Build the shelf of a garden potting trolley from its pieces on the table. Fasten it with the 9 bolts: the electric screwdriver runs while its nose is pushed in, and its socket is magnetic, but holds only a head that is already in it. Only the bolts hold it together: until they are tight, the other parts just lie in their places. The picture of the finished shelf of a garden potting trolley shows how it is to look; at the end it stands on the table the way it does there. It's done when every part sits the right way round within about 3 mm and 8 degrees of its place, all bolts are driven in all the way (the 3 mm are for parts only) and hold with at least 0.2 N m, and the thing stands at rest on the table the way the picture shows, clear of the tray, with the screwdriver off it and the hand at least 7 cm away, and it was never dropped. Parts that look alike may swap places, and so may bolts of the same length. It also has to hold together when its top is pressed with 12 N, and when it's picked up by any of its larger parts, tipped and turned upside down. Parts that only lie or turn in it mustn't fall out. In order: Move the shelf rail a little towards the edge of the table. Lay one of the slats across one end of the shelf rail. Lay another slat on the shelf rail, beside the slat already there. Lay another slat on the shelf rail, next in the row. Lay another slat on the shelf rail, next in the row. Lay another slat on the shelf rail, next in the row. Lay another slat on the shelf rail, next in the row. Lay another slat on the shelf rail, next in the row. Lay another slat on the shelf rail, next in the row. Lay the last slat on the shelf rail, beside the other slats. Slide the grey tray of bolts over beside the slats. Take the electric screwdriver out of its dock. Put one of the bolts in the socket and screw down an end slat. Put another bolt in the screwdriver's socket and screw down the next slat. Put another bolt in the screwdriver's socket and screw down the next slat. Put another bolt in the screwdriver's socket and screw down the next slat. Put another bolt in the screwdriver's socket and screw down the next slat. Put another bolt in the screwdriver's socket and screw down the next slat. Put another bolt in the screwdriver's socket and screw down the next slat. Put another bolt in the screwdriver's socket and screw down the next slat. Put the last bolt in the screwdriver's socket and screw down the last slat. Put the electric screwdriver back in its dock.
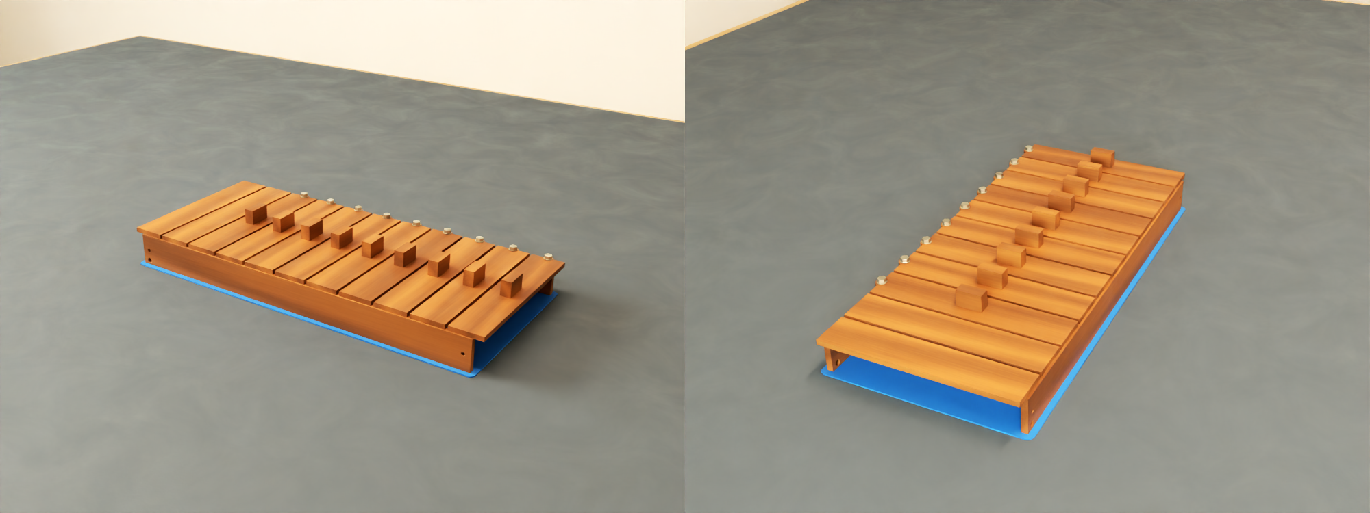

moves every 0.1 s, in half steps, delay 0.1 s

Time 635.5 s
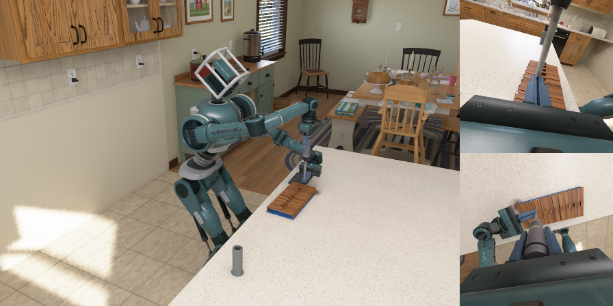C523 R591679687500600500445500417033e528639650 L591724687454520414412500547002e575708797

R498500502500530500500
R498500500500572500500
R500498500500598500500
R500498500500606500500
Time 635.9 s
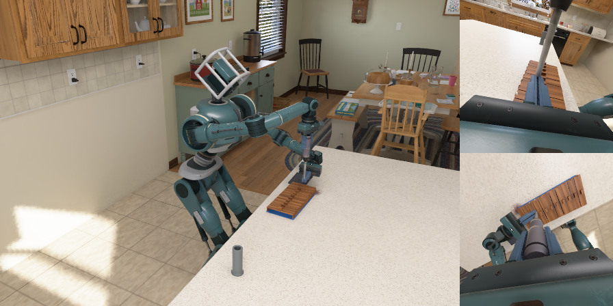C523 R591680687500600499421499439033e528638650 L591723687453520414412501548001e575708797

R500498500500606500500
R498498500500604500500
R500498500500582500500
R500498500500548500500
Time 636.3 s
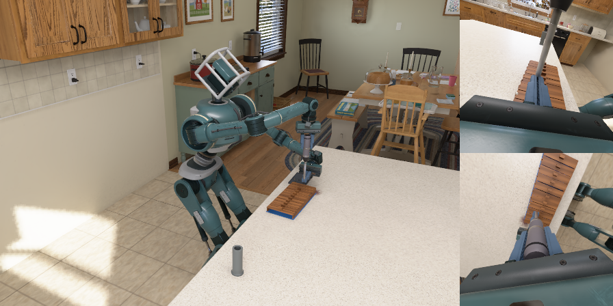C523 R591680687500600499400500509033e527637650 L591723687453520414412501548001e575708797

R500500500500520500500
hold
hold
hold
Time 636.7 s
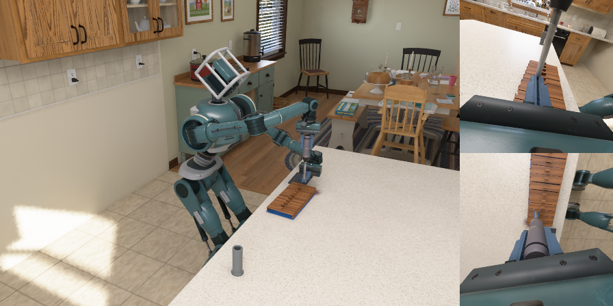C523 R591680687499600500403500523033e527636650 L591724687454520414412501548002e575708797

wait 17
L500500500498500500514
L500500500498500500510
hold
hold
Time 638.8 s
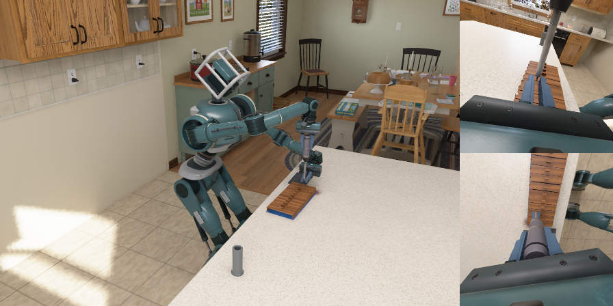C523 R591680687500600499403500523033e527636650 L591723687454519414412501547012e575708797

R500496500500502500500
L500500502
R497498497 L503498505
R494498491500496500500 L507498513504500501500
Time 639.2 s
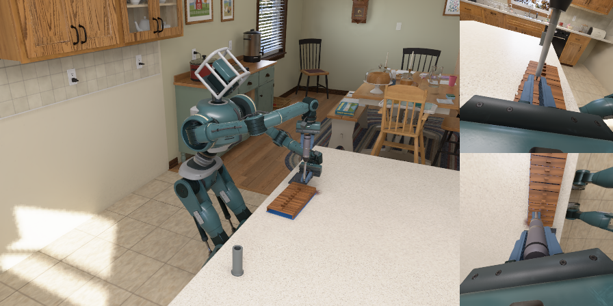C523 R591680687499600499403500523033e527636650 L591723688453519414412501548012e575708797

R490498482500494500500 L508496521511496502504
R492502479500484500500 L504500518521490502500
R496508482500468500500 L495506507534484505500
R501512487500458500500 L487510497542476507500
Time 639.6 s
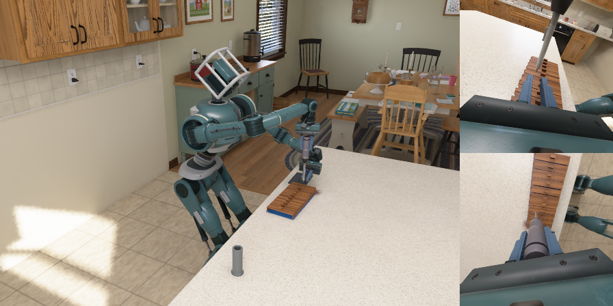C523 R590680684500600499401500515033e526637647 L592723691457528414410494543016e576705801

R503512487500458500500 L484512491546468506500
R504512489500458500500 L481512490546464506500
R502514489500458500500 L481508490544462507503
R502514489500458500500 L481508490542458505500
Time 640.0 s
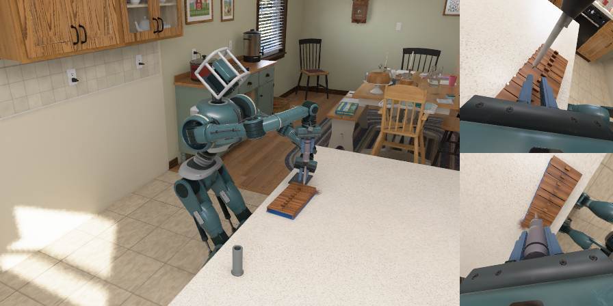C523 R590683681500600499401499483033e525639645 L588726689474554420404479517016e581695805

R504514489500460500500 L484508491537456502496
R506512489500458500500 L484508491535452501497
R504514489500458500500 L486508491533448499500
R503514487500458500500 L486506491528446496500
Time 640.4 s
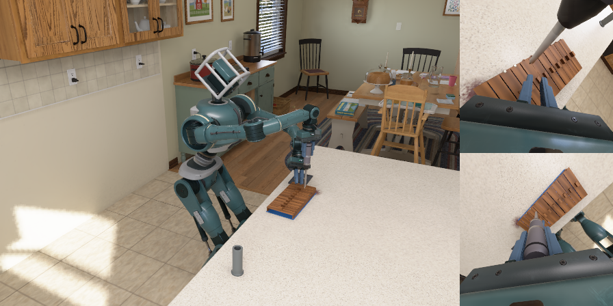C523 R591687679500600499411499455033e526641644 L584727687497573432405477480016e586687800

R503514487500458498500 L486506493523444493500
R503514487500458498500 L486504493521442492500
R504514489500456500500 L486504493516444490504
R504518489500460502500 L488504492512446487500
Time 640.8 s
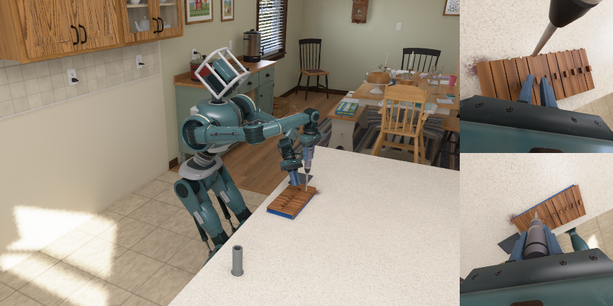C523 R592690676501600499429500430033e525644643 L581728685524583450420488441019e587690787

R503520493500468500500 L488508492509450484500
R501518496500480500500 L492514491505458487500
R500514498 L500526490502472491500
R500508500500498500500 L507530492501486496500e495500477
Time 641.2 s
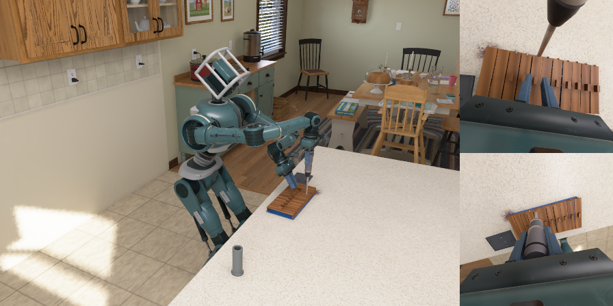C523 R592694674500600499445499417033e525646642 L579731683546582466443498418020e585694771

L507524494502494498503e506486489
L505510497
L502504500500500500496
hold
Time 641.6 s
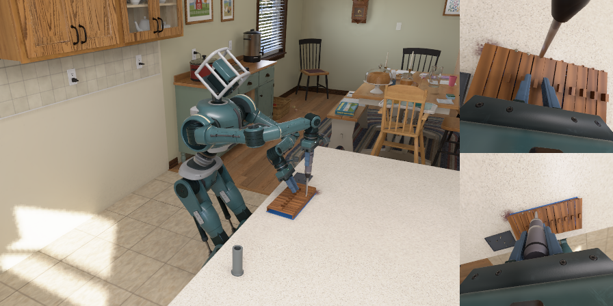C523 R592695674500600499445500417033e525647642 L581735681549581469446500416023e584694767

hold
L500500500
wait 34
R500498498
R503500497
R507502494 L500502500
